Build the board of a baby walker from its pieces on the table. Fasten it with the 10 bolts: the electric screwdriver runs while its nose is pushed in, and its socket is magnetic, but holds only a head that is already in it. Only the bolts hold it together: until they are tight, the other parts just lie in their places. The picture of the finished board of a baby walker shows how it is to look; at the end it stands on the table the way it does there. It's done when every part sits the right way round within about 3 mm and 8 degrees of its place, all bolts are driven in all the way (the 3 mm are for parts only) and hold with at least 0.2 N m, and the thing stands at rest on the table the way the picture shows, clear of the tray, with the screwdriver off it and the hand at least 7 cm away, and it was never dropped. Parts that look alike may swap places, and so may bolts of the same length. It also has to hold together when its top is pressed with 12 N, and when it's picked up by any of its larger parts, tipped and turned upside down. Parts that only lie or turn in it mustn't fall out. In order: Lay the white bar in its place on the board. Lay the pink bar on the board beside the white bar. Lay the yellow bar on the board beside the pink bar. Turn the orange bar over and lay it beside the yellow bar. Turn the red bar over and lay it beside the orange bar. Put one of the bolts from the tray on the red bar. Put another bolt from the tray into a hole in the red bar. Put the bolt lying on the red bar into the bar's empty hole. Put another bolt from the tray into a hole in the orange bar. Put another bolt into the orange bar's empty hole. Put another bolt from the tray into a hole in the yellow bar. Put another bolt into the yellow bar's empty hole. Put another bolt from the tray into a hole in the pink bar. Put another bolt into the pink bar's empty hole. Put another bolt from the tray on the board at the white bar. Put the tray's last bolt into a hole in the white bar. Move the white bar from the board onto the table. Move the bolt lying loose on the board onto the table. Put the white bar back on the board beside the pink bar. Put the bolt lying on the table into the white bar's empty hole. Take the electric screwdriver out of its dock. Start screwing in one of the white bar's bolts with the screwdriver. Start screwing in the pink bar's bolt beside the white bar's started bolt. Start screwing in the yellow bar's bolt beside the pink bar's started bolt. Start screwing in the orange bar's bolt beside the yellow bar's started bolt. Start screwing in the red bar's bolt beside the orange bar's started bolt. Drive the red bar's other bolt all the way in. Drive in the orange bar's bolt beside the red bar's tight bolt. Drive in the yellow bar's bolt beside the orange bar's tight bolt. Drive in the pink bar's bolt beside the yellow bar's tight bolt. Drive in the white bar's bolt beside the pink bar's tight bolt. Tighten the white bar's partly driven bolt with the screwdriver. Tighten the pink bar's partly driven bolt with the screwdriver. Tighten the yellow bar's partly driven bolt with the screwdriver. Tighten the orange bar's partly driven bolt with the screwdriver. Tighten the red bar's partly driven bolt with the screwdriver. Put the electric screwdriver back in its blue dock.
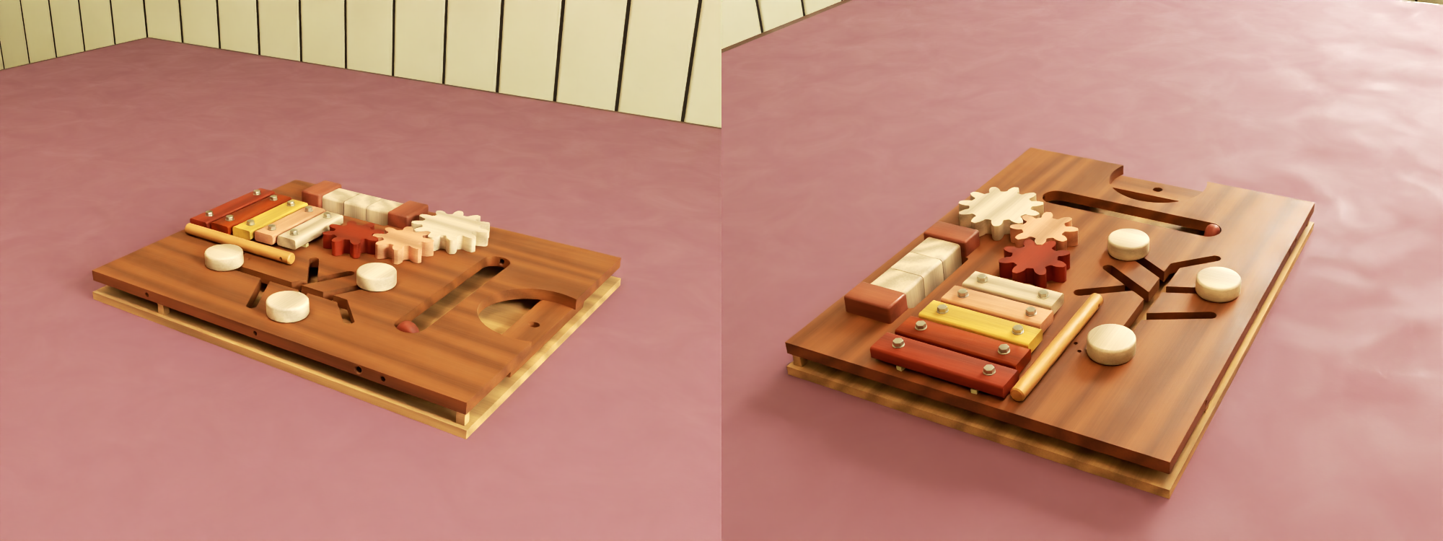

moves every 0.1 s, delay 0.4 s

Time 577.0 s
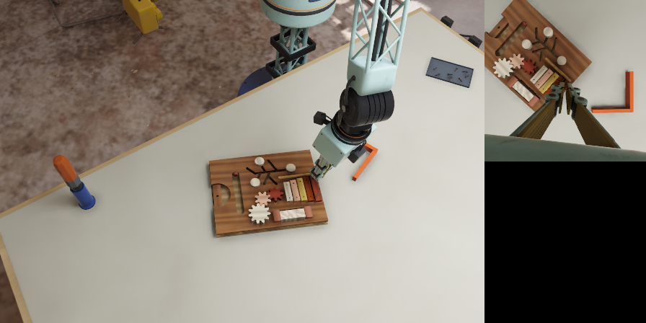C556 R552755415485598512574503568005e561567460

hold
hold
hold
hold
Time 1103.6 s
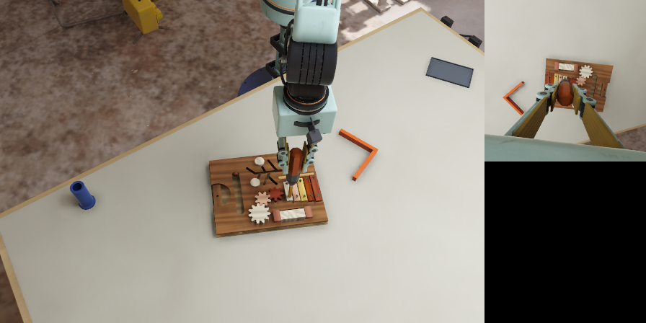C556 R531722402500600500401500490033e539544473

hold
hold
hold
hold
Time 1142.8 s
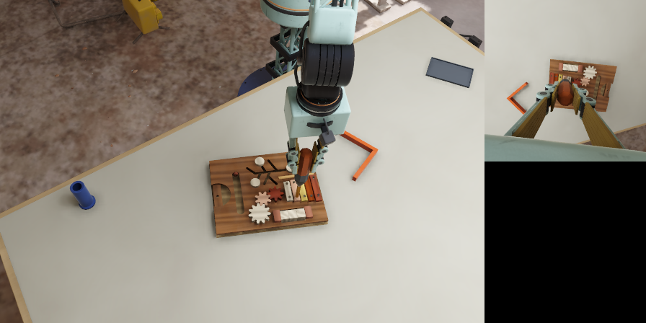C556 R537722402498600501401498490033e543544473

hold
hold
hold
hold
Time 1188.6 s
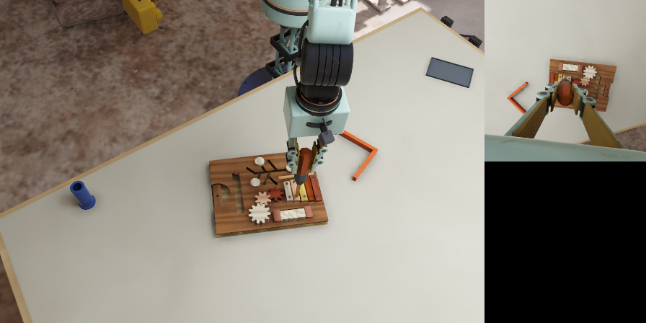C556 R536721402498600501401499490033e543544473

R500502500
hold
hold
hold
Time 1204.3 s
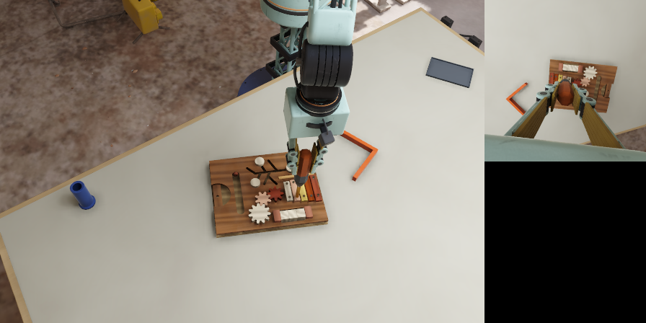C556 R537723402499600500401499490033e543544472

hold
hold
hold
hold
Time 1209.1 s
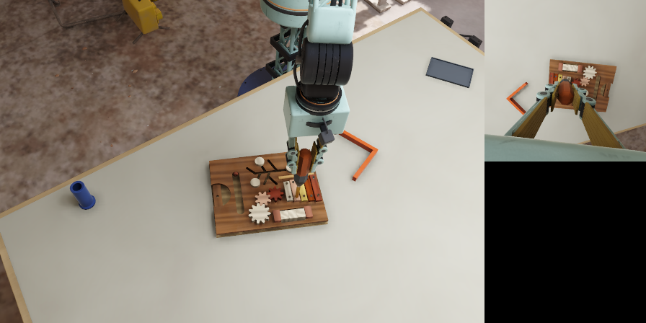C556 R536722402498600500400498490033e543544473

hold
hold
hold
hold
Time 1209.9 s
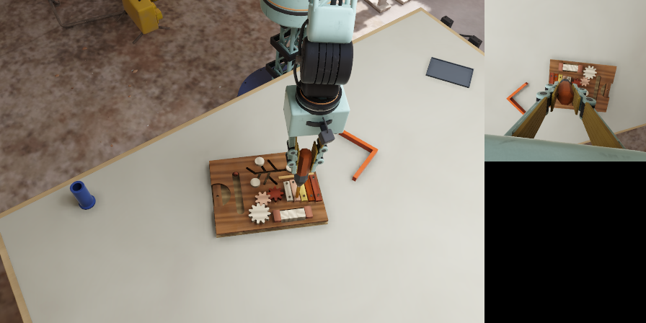C556 R536722402498600500401498490033e543544473

hold
hold
hold
hold
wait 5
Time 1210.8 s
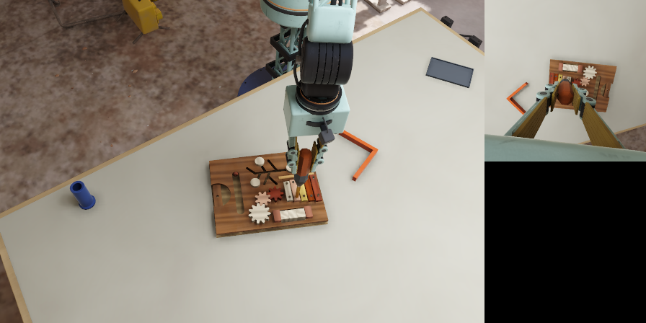C556 R536722402498600500401498490033e543544473

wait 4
R502496500
R505491499
R509490500
R512493500
R511499501
R508501501
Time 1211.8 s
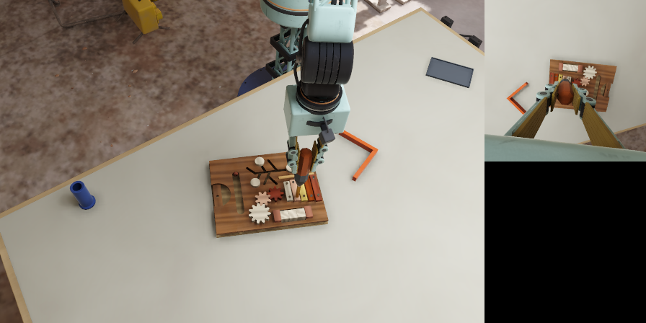C556 R537721402498600500401498490033e543543473

hold
R501499500
hold
hold
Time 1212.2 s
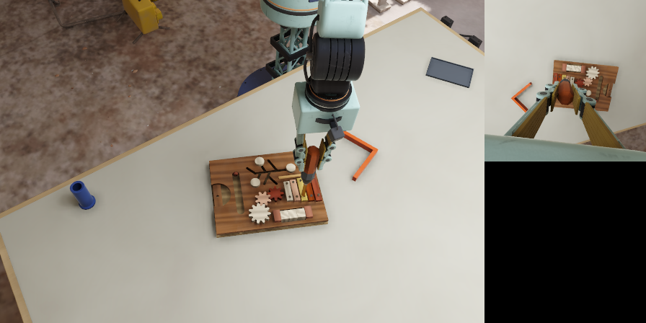C556 R541720402498600500401498490033e546542474

hold
hold
hold
hold
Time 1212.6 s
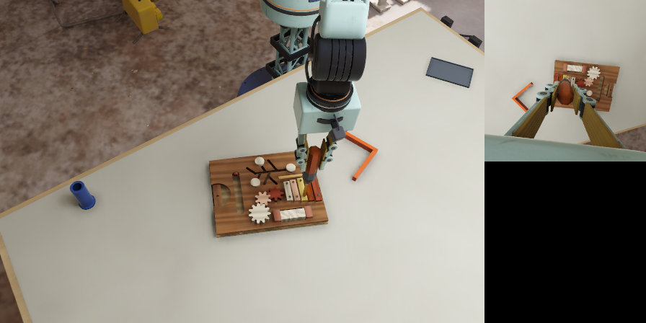C556 R542720402499600500401499490033e546542474

hold
hold
hold
hold
hold
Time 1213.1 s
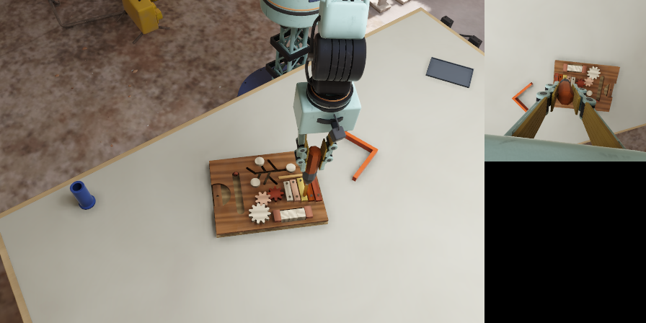C556 R542720402499600500401499490033e546542474

hold
hold
R500499499
R499500498
R498500498501500499500
hold
R500500500
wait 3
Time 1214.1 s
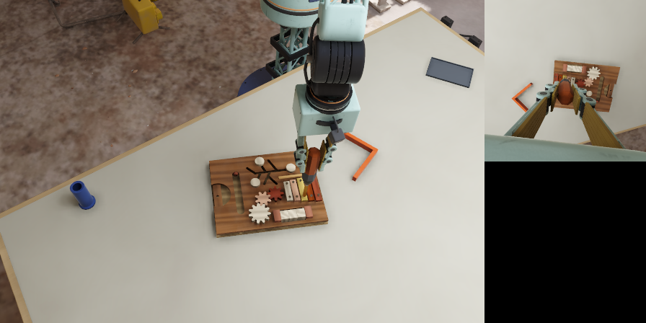C556 R541720402499600501400499490033e546543473

R500500501500496500500
R500500500500488500500
R500499500500483500500
R500499500500481500500
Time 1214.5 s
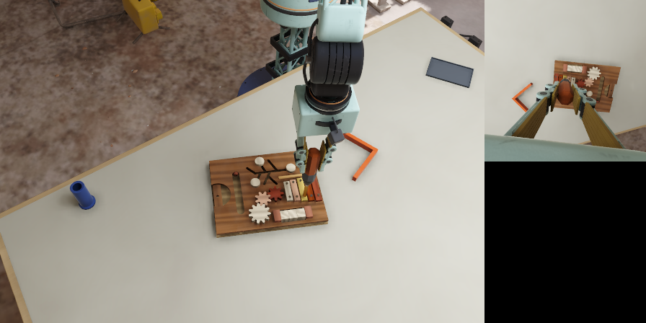C556 R541720402499600501400499490033e546543473

R500499500500481499500
R500499500500481499500
R500499500500485500500
R501499501499492500500
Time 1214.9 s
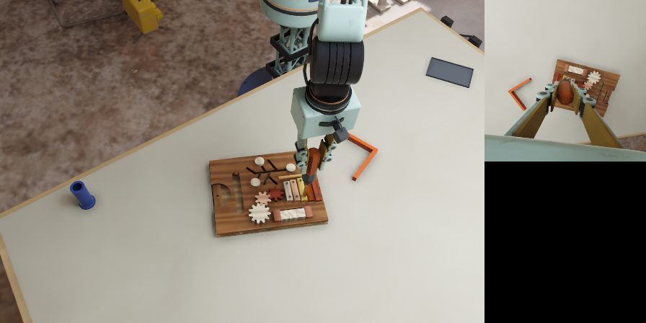C556 R541720402499600501404499473033e546543473

R502498501499502501500
R501499501499512501500
R500500500500518501500
R500501500500519500500
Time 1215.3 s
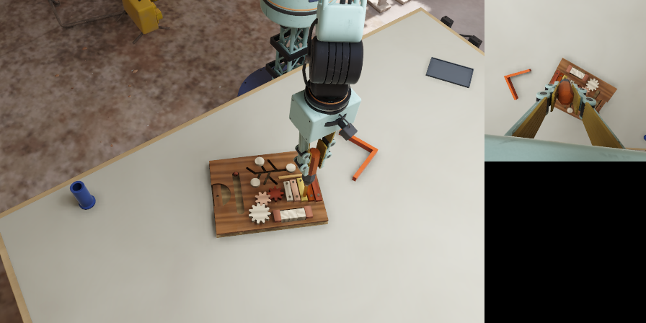C556 R541720402499600501412500452033e546543473

R500501500500519500500
R500501500500519500500
R500500500500515500500
R500500500500508500500
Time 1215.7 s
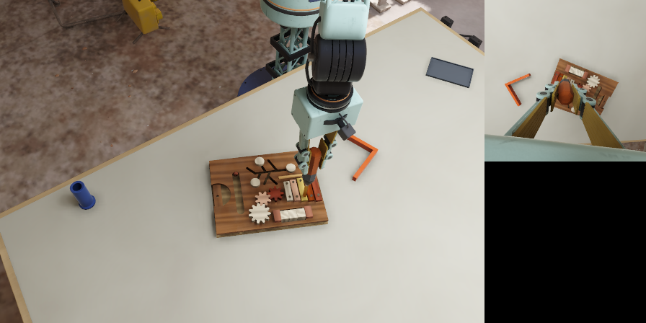C556 R542720402498600500406498467033e547542474

hold
hold
hold
hold
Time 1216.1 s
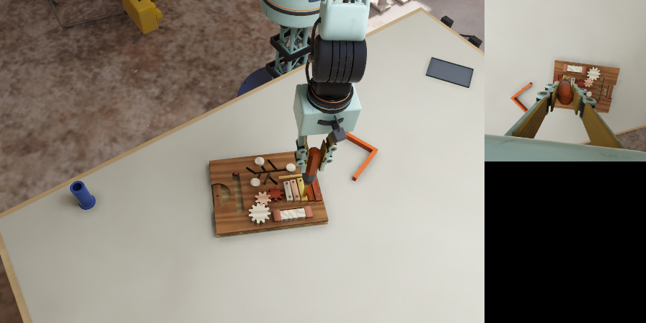C556 R542720402498600500401498488033e547543473

hold
hold
hold
hold
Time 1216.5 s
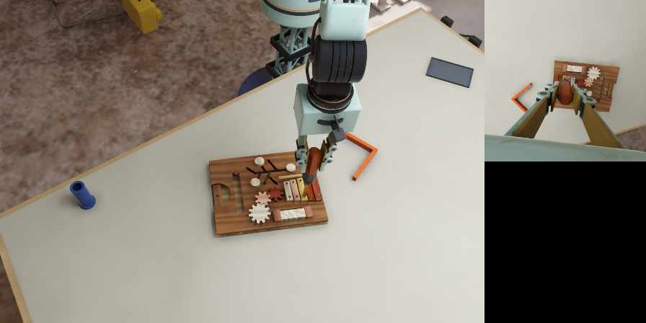C556 R542720402498600500400498490033e547543473

hold
hold
hold
hold
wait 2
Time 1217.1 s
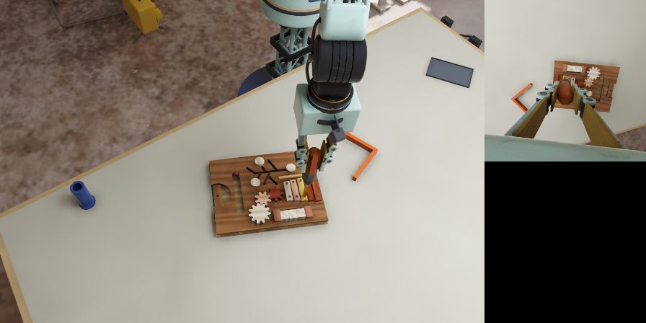C556 R542720402498600500400498490033e547543473

hold
R501499501500499500500
R501499501500496500500
R502499501500494500500
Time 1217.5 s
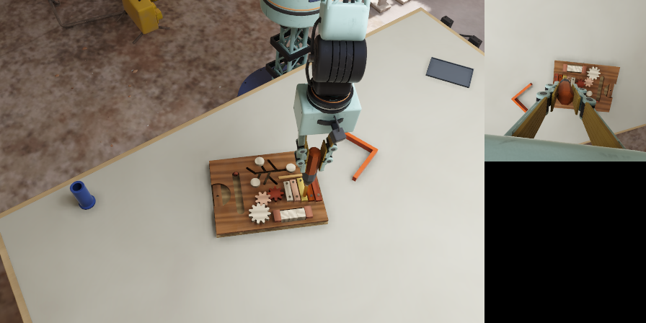C556 R542720402498600500400498490033e547543473

R500499500500493499500
R498499500500492499500
R497499500500492499500
R498499500500493500500
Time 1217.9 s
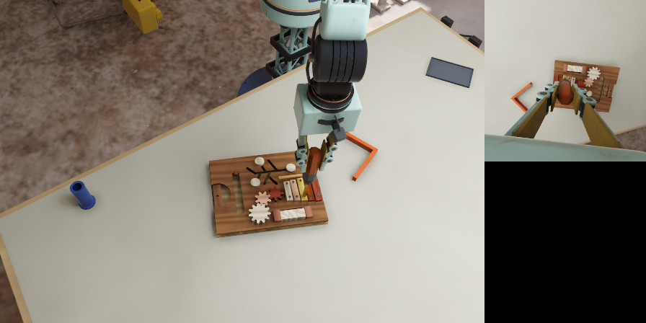C556 R542721402498600500401498488033e547542473

R500500499500494500500
R502500499500493501500
R502499499500493501500
R502500500499493501500
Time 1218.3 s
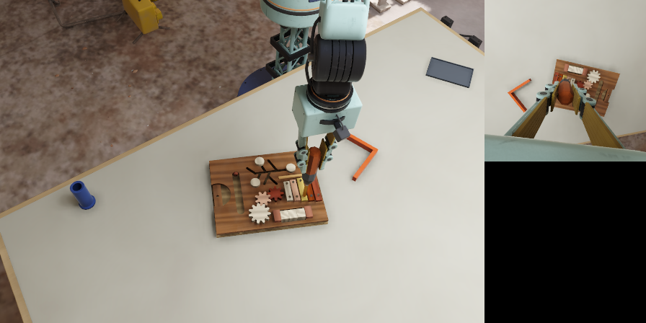C556 R542721402498600500403498477033e546542474

R500500500499493500500
R499499501499492499500
R498499501500493499500
R498499501500493500500
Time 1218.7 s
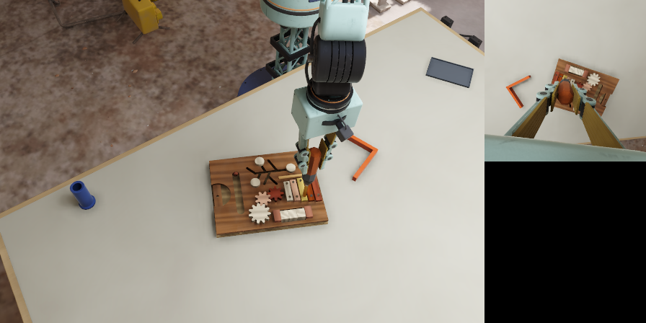C556 R542721402498600500405499469033e547543473

R500500500500493500500
R501500499500493501500
R501500498500493501500
R501500497500493501500
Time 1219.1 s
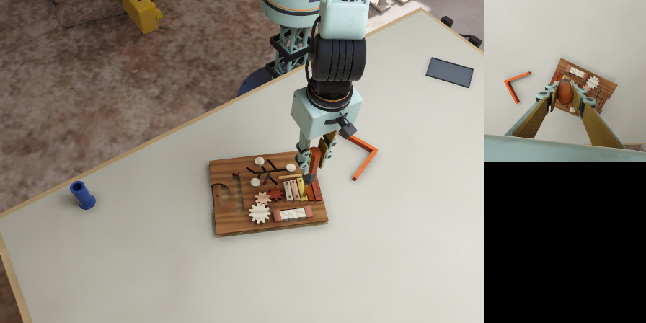C556 R542721402499600499409498458033e546542474

R500499499499493500500
hold
R499499501499506500500
R500500500499514500500
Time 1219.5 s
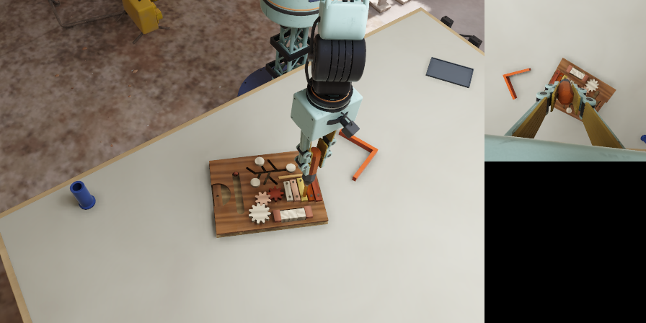C556 R542721402498600500413498450033e547543473

R500501500500518500500
R500501500499518500500
R500500500499518500500
R500500500499518500500
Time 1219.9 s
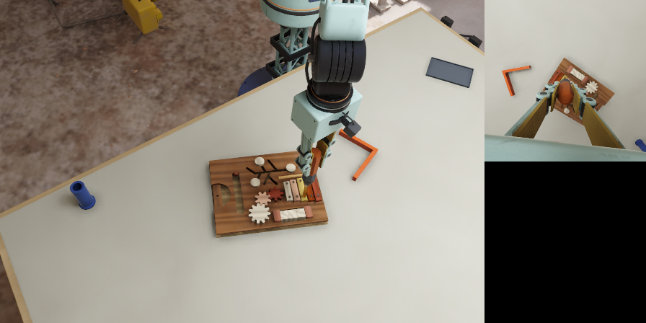C556 R542721402498600500416498446033e547543473

R500500500500518500500
R500499500500515500500
R500500500500509500500
hold
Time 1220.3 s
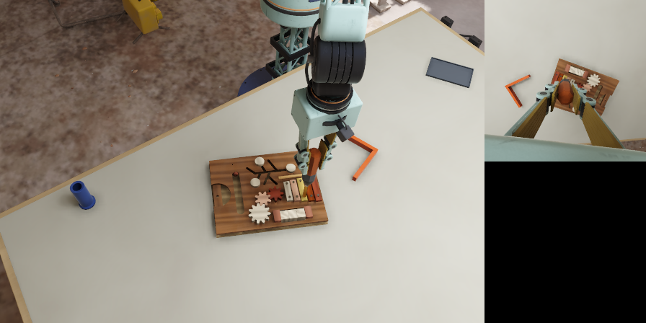C556 R542721402498600500406498466033e547543473

R500500500500500500500
hold
hold
hold
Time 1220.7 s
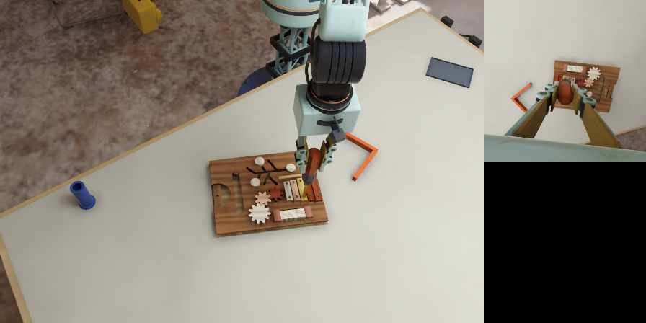C556 R542721402498600500401498490033e547543473

hold
hold
hold
hold
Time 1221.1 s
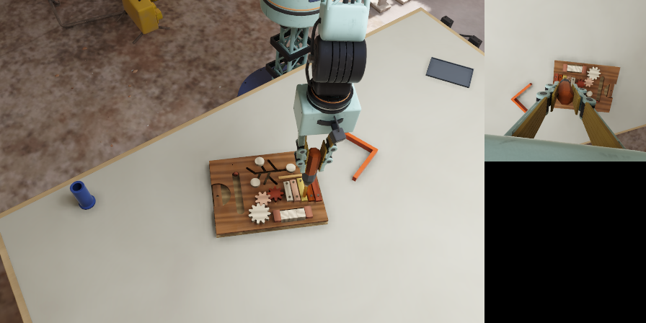C556 R542721402498600500401498490033e547543473

R500500500
hold
hold
hold
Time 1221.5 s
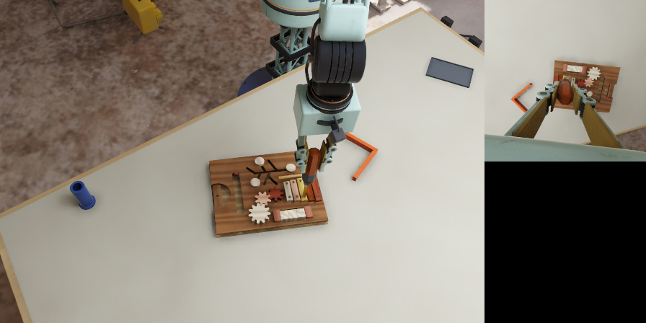C556 R542721402498600500401498490033e547543473

R500501500
R500499500
hold
hold
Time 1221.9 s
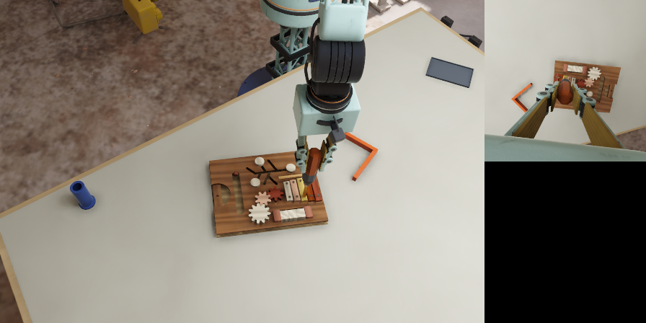C556 R542721402499600500401499490033e546543473

hold
hold
hold
hold
